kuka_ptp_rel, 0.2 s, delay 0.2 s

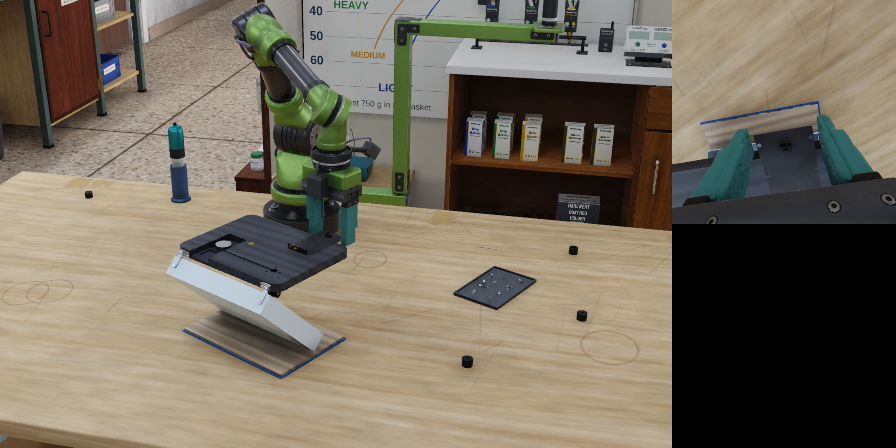R joints 16 31 55 93 -51 84 47, 393 178 176, 0 -1 -100, 44 90 0, 63. Camera 1824 575 840, -88 -24 -40, -26 97 -1

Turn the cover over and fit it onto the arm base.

PTP_REL {A1 -0.46, A2 -2.39, A3 0.21, A4 3.02, A5 -2.12, A6 -3.73, A7 4.36}
